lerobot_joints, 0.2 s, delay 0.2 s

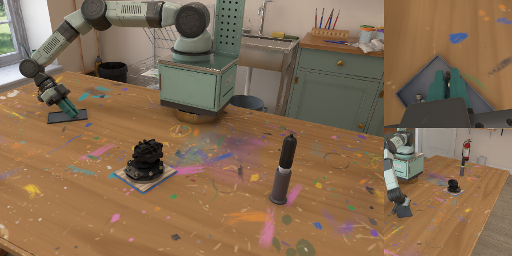R joints 76 85 35 59 -20 84 -148, 279 -407 25, -11 68 -73, 99 17 1, 11. Camera 1057 463 545, -80 -37 -47, -43 90 3
{"j1.pos": 76.1, "j2.pos": 85.0, "j3.pos": 34.8, "j4.pos": 58.6, "j5.pos": -19.9, "j6.pos": 83.7, "j7.pos": -148.3, "grip.pos": 11}

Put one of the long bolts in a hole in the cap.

{"j1.pos": 77.9, "j2.pos": 78.8, "j3.pos": 35.9, "j4.pos": 71.3, "j5.pos": -20.5, "j6.pos": 75.1, "j7.pos": -146.5, "grip.pos": 0}
